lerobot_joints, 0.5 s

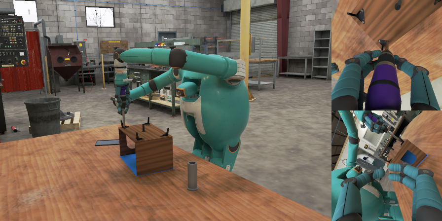R joints 9 71 -16 89 -16 73 -140, 379 -303 981, 17 99 0, 57 -10 -82, 6, tips 0 -12 129, 12 11 131, -12 11 130. L joints 110 22 -79 60 -75 90 101, 510 -59 1059, 0 -5 -100, 77 64 -3, 21, tips 0 20 144, 12 -19 146, -12 -17 146. Torso joints 484. Base. Camera 1099 1338 1319, -51 -84 -20, -85 52 -3
{"right_j1.pos": 9.0, "right_j2.pos": 70.6, "right_j3.pos": -15.8, "right_j4.pos": 89.3, "right_j5.pos": -15.8, "right_j6.pos": 73.4, "right_j7.pos": -140.1, "right_grip.pos": 5, "right_thumb_x.pos": 0.0, "right_thumb_y.pos": -12.0, "right_thumb_z.pos": 129.1, "right_index_x.pos": 11.5, "right_index_y.pos": 11.1, "right_index_z.pos": 130.5, "right_middle_x.pos": -11.5, "right_middle_y.pos": 10.8, "right_middle_z.pos": 130.4, "left_j1.pos": 110.4, "left_j2.pos": 22.1, "left_j3.pos": -78.7, "left_j4.pos": 60.1, "left_j5.pos": -74.8, "left_j6.pos": 89.9, "left_j7.pos": 100.8, "left_grip.pos": 16, "left_thumb_x.pos": 0.0, "left_thumb_y.pos": 19.5, "left_thumb_z.pos": 144.4, "left_index_x.pos": 11.5, "left_index_y.pos": -19.5, "left_index_z.pos": 146.0, "left_middle_x.pos": -11.5, "left_middle_y.pos": -16.7, "left_middle_z.pos": 145.6, "t1.pos": 484.1, "forward.pos": 0.0, "left.pos": 0.0, "turn_left.pos": 0.0}

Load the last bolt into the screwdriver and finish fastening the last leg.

{"right_j1.pos": 9.0, "right_j2.pos": 70.6, "right_j3.pos": -15.9, "right_j4.pos": 89.3, "right_j5.pos": -15.8, "right_j6.pos": 73.4, "right_j7.pos": -140.1, "right_grip.pos": 5, "right_thumb_x.pos": 0.0, "right_thumb_y.pos": -12.0, "right_thumb_z.pos": 129.0, "right_index_x.pos": 11.5, "right_index_y.pos": 10.6, "right_index_z.pos": 130.8, "right_middle_x.pos": -11.5, "right_middle_y.pos": 11.0, "right_middle_z.pos": 130.6, "left_j1.pos": 110.1, "left_j2.pos": 22.1, "left_j3.pos": -78.8, "left_j4.pos": 60.5, "left_j5.pos": -75.0, "left_j6.pos": 89.5, "left_j7.pos": 101.1, "left_grip.pos": 4, "left_thumb_x.pos": 0.0, "left_thumb_y.pos": -8.6, "left_thumb_z.pos": 130.3, "left_index_x.pos": 11.5, "left_index_y.pos": 6.6, "left_index_z.pos": 134.0, "left_middle_x.pos": -11.5, "left_middle_y.pos": 3.3, "left_middle_z.pos": 136.6, "t1.pos": 484.3, "forward.pos": -0.1, "left.pos": 0.1, "turn_left.pos": 0.0}
